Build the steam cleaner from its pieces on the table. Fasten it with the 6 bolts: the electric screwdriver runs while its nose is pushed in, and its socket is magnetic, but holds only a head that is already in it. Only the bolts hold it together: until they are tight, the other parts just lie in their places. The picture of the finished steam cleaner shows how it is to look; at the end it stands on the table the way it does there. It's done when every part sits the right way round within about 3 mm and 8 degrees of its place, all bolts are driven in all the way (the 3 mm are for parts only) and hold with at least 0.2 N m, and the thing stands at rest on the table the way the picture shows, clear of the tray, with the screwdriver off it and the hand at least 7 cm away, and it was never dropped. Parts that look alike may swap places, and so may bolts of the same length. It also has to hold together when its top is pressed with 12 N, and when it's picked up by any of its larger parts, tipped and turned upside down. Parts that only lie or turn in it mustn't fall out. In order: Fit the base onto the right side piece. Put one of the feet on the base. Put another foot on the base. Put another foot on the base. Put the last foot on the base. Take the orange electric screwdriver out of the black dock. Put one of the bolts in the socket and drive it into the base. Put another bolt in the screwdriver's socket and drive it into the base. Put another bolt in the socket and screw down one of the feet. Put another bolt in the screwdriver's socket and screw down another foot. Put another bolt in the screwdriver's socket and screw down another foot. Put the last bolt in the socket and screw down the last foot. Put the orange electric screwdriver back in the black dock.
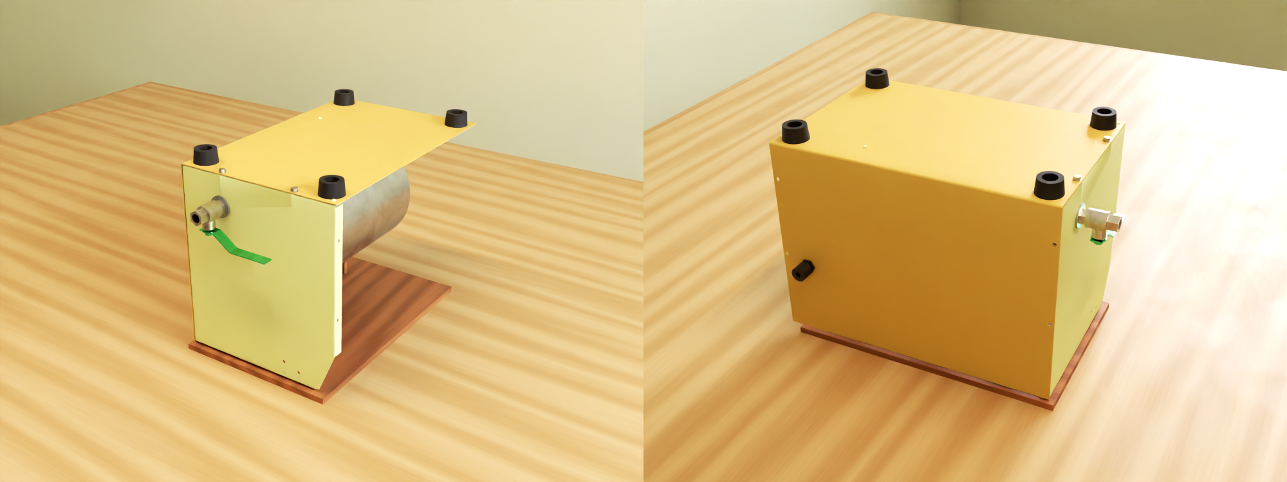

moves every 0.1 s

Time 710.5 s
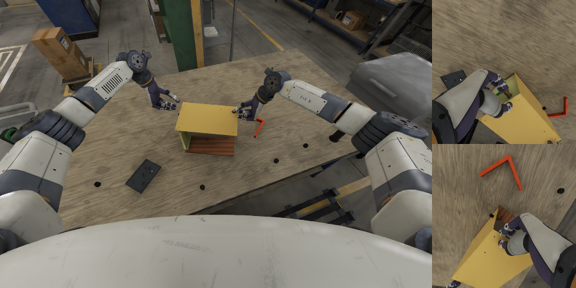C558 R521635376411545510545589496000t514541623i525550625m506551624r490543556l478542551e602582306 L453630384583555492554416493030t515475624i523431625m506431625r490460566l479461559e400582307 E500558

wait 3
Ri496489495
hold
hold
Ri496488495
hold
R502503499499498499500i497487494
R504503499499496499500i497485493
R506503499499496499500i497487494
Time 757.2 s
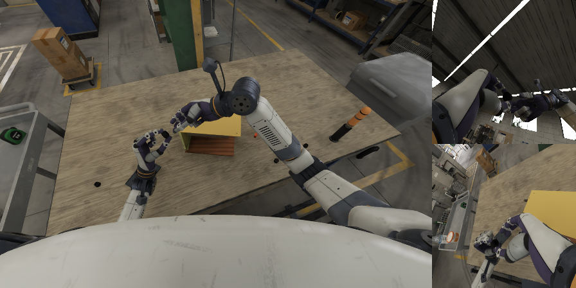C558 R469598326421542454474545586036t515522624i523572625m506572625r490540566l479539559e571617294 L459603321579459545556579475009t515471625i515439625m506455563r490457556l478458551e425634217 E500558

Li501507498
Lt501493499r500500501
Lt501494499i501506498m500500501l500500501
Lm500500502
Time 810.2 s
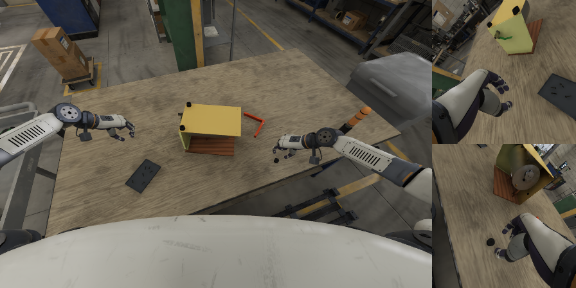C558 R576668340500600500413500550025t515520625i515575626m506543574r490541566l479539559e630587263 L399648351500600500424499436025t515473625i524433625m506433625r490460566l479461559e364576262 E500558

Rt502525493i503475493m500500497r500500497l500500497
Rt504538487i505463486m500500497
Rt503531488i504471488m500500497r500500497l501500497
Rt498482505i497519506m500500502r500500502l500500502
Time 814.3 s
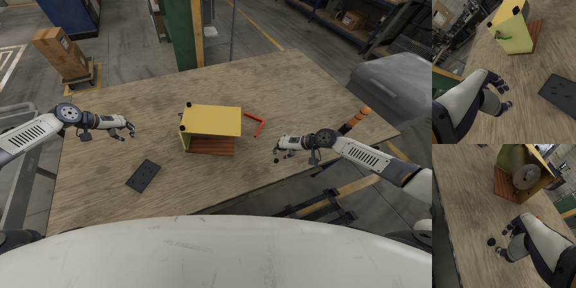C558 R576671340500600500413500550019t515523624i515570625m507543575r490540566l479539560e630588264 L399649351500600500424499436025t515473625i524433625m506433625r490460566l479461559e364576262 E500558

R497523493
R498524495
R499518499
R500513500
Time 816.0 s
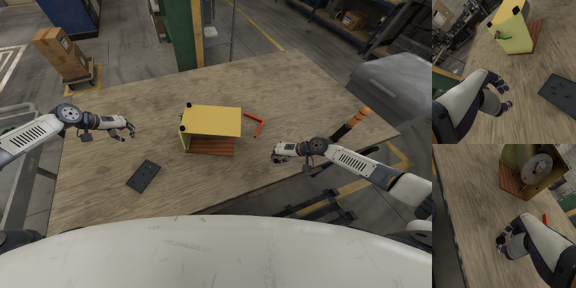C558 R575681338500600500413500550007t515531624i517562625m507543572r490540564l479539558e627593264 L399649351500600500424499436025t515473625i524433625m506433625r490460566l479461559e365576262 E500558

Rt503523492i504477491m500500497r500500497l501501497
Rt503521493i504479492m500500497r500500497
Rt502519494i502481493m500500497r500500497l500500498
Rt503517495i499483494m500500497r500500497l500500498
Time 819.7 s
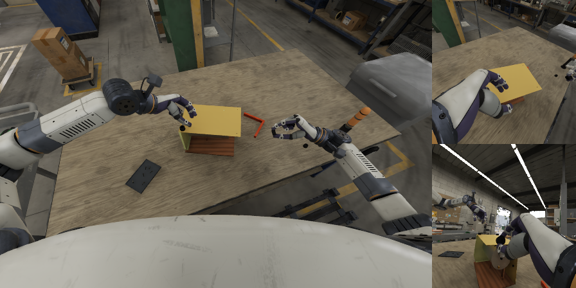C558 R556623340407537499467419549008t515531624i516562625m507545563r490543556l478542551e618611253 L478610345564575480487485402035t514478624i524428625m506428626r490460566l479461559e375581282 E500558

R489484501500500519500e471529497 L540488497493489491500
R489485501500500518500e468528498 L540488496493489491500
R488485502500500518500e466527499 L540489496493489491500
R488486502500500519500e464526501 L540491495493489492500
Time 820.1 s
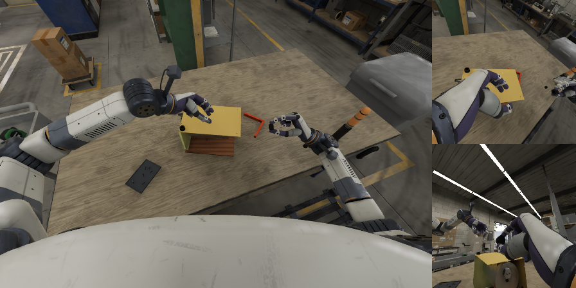C558 R552616341401516500486414549008t515531624i516562625m507545563r490543556l478542551e606622252 L493605344574566484498478402035t514478624i524428625m506428626r490460566l479461559e384587290 E500558

R488486502500500519500e462524501 L539492495493489492500
R488486502500500519500e459522501 L539491495493488491500
R488487502500500519500e458521501 L538491496493489491500
R487488501500500519500e456519501 L537492496493489492500
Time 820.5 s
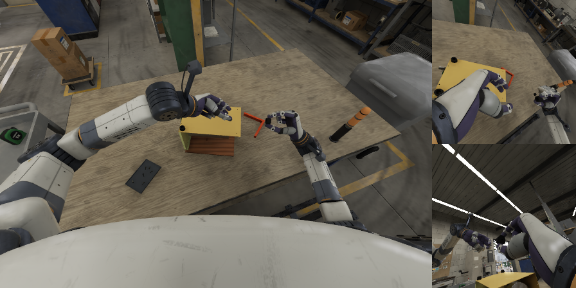C558 R546609342401486500512414549008t515531624i516562625m507545563r490543556l478542551e590631253 L511601342584554491511467406035t514478624i524428625m506428626r490460566l479461559e396594298 E500558

R488488501500500518500e456516501 L534493497493490493500
R490489501500500516500e458512501 L531495497494491493500
R492492501499500514500 L527497498496493494500
R492493501500500512500 L524498497496494495500
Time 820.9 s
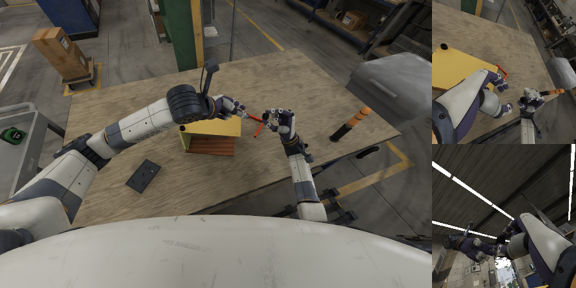C558 R543605342405468500528418550008t515531624i516562625m507545563r490543556l478542551e574636253 L522599342589546497518459411035t514478624i524428625m506428626r490460566l479461559e409600302 E500558

R493494501500500510500 L519498497497495496500
R495495501500500507500 L515498498497496497500
R497497500500500504500 L509499499
hold
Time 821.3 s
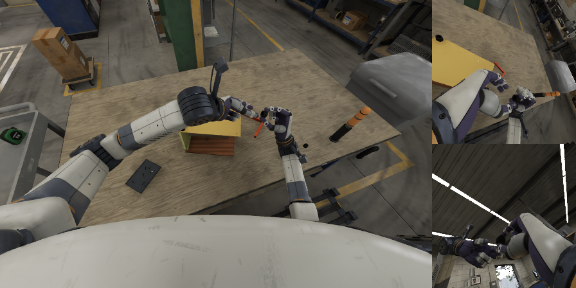C558 R541602342409458500537421550008t515531624i516562625m507545563r490543556l478542551e569637253 L528598341591542500521455413035t514478624i524428625m506428626r490460566l479461559e416603303 E500558

L500500500500499500500
hold
hold
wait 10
L501500500
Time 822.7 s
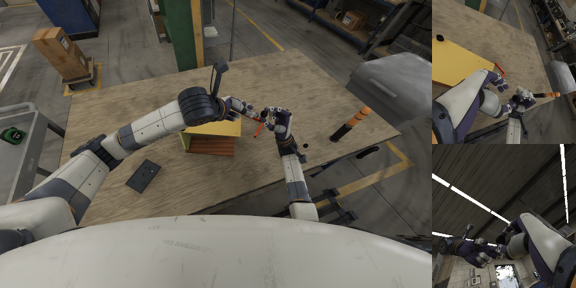C558 R541602342409458500537421550008t515531624i516562625m507545563r490543556l478542551e568637253 L528598341591542501522455413035t514478624i524428625m506428626r490460566l479461559e417603303 E500558

L508500500
L517500501
L522501501
L521503501
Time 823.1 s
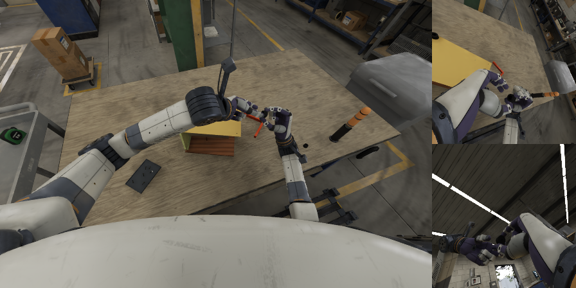C558 R541602342409458500537421550008t515531624i516562625m507545563r490543556l478542551e569637253 L533598341591542500521455413035t514478624i524428625m506428626r490460566l479461559e422603305 E500558

L516504501
L511504500
hold
L502501499
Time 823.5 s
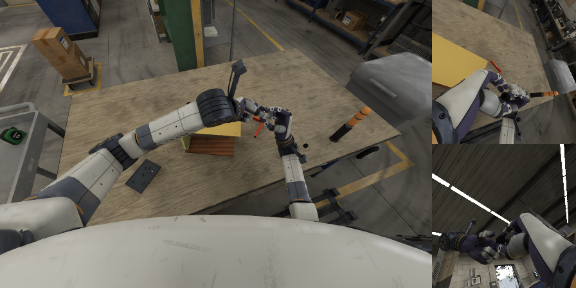C558 R541602342409458500537421550008t515531624i516562625m507545563r490543556l478542551e568637253 L538600342591542500522455413035t514478624i524428625m506428626r490460566l479461559e427604306 E500558

hold
Lt501494500i500511500m500511500
hold
Li500506500m500506500
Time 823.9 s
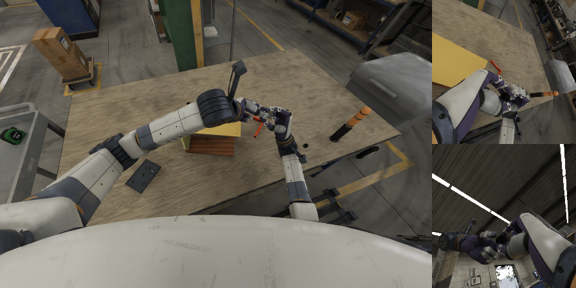C558 R541602342409458500537421550008t516531624i516562625m507545563r490543556l478542551e568637253 L538600342591542501522455413022t515473624i524437626m507436626r490460566l479461559e427605306 E500558

Lt500495500i500503500m500501499
Lt500496500
Lt500499499i499502499m500503499
Lt500493498i499505498m500506498r500500499l500500499
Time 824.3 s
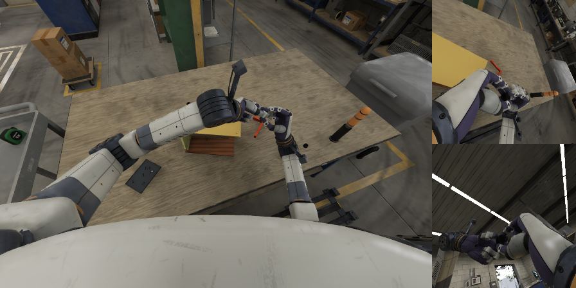C558 R541602342409458500537421550008t516531624i516562625m507545563r490543556l478542551e568637253 L538600342591542501522455413018t515470624i524438625m507436625r490460566l479461559e427605306 E500558

Lt501488496i499507497m499508497r500500497l500500497
Lt501483494i499509497m499510496l501500497
Lt502482494i498509497m499511496r500500497
Li498510497m500512495r499500497l501499498
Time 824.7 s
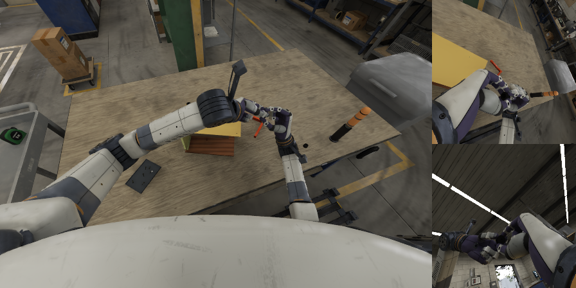C558 R541602342409458500537421550008t516531624i516562625m507545563r490543556l478542551e568637253 L538600342591542501522455413014t516467623i524440625m506437625r491460563l479461557e427605306 E500558

Ll500500498
Lt501484494r500500497l500500498
Lt500485495i499508497m499510496l500500498
Lt500487496i499507498r500499497l500499498
Lt500488496m500509496l500499498
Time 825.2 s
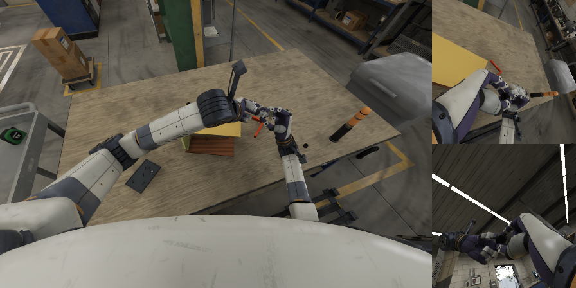C558 R541602342409458500537421550008t516531624i516562625m507545563r490543556l478542551e568637253 L538600342591542501522455413014t516467623i524440625m506437625r490459558l479460553e427605306 E500558

Rt501515495i502485495 Lt500489497i498506498m500509497r500499498
Rt500506498i501494498 Lt500490497m500508497r500499498l500499499
Rt500499500i500501500 Lt500491497i499506498l500499499
Rt500497500i500503500 Li499505498m500507497r499499499
Rt500496500i500505500 Lt500491497r499499499
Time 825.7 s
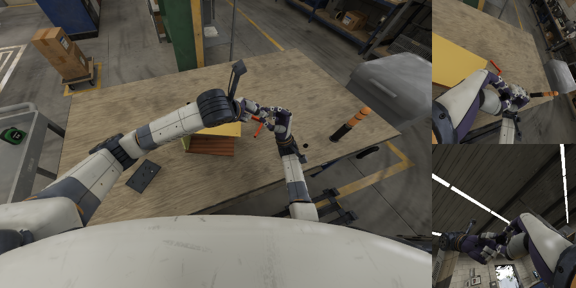C558 R541602342409458500537421550011t516529624i516564625m507545563r490543556l478542551e568637253 L538600342591542501522455413014t516468623i524440625m506437625r490458556l478459551e427605306 E500558

Rt500494500i500506500m500499504r500498504l500498502 Lt500490497
Ri499506500m500498507r500499503l501497503 Lt500487496i499506498m500508497
Ri499505500m500498507r500498507l500498505 Lt500486495i499507498m499509496
Rt499499500i499501500m499500506
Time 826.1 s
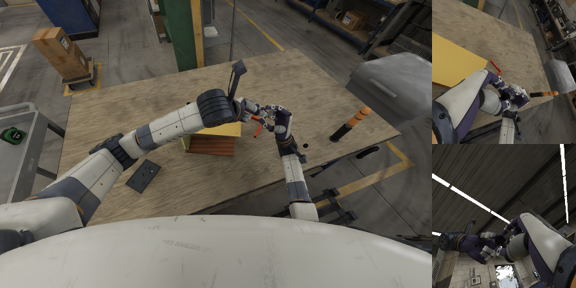C558 R541602342409458500537421550019t516523624i515571625m507543569r490541560l479539554e568637253 L538600341591542501522455413014t515468623i523441625m506437625r490457556l478459551e427605306 E500558

Ri500499500m499501505r500500504l500500503 Li499506498
Rr500500502 Lt501486496
Rr500500502l501500502
hold
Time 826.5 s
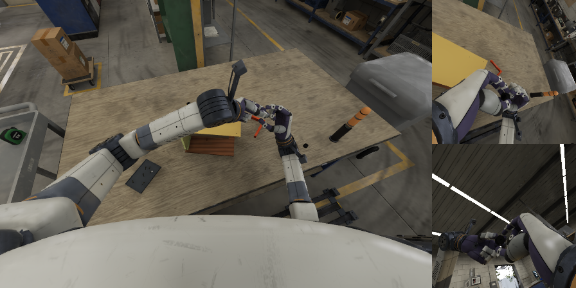C558 R541602342409458500537421550019t515523624i515571625m506543574r490541564l479539557e568637253 L538600341591542501522455413014t515468623i523441625m505438625r490457556l478459551e427605306 E500558

Rr500500502l500500502 Lt501487496
Li499505498
Rl500500501 Lm500508497
hold
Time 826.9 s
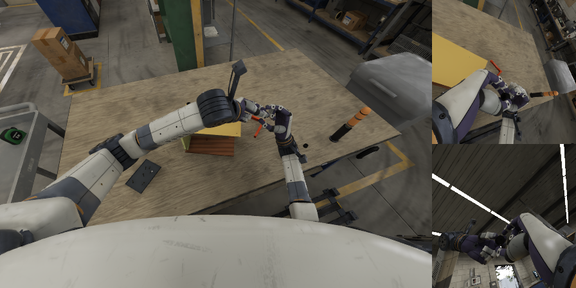C558 R541602342409458500537421550019t515523624i515571625m506543574r490541566l478539559e568637253 L538600341591542501522455413014t515468623i523441624m505438625r490457556l478459551e427605306 E500558

Lt500487496
hold
hold
hold
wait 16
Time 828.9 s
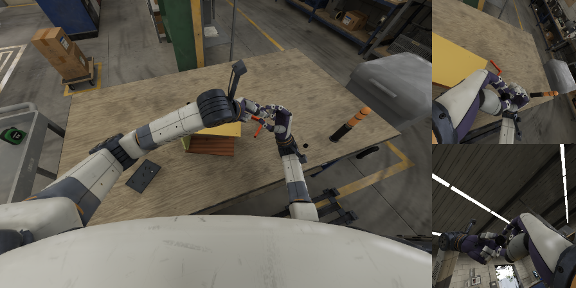C558 R541602342409458500537421550019t515523624i515571625m506543574r490541566l479539559e568637253 L538600341591542501522455413014t515468623i523441624m505438625r490457556l478459551e427605306 E500558

R503502500 L498499500m501509496
R513507500 L491495500e491495501
R523512501500500498500 L483492500
R529516502499500493500 L476489501501501502500i499505499
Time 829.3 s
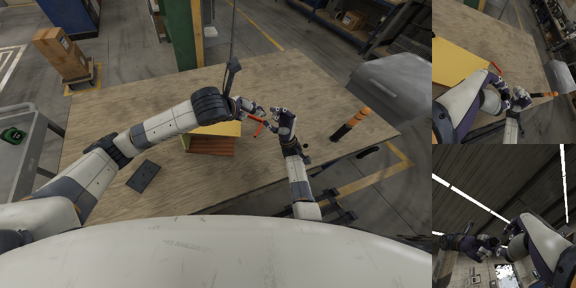C558 R547606342409459500535421550019t515523624i515571625m506543574r490541566l479539559e571637254 L534598341591542501522455413014t515468624i523441624m507438625r490457556l478459551e424603306 E500558

R528517502499500488500e521495505 L474491501502503504500
R521515502499501484500e516496504 L481496503503506507500m499508497
R512512503499501483500e511497503 L491504503504508509500t501489497i499504499
R508511504498501482500e513496502 L497507504505508511500
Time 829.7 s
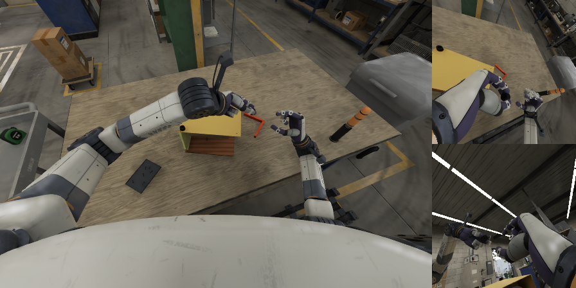C558 R554612344402480501518416551019t515523624i515571625m506543574r490541566l479539559e578635255 L527597342586551496519461410014t515468624i523441625m506437625r490457556l478459551e417599307 E500558

R508511504498501481500 L498508503505508511500t501490497
R509510503498501481500 L498507503505508511500t500491497i500503498m500507497
R508510502499501481500 L498508502505508511500t500491498i500503499
R507510503499501481500 L498507502505508511500
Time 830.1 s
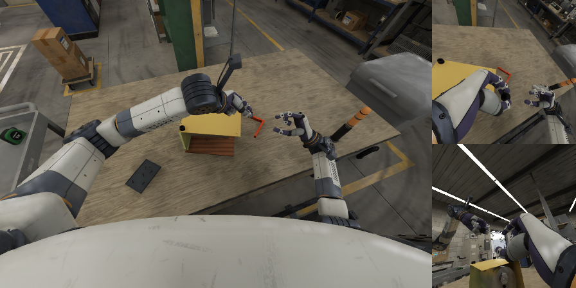C558 R557617345400506503497415553019t515523624i515571625m506543574r490541566l479539559e586632256 L526601343576564491514470406015t515469624i524441625m507438625r490457556l478459551e416594309 E500558

R508510503499501481500 L498508502505508511500t501488497i499504499m499508497
R508510503498501481500 L498508502505508511500m499507497
R507510502498502481500 L498508502505508511500t501490497i499503499
R507510502498502481500 L498507502505508511500t500491497e502486507
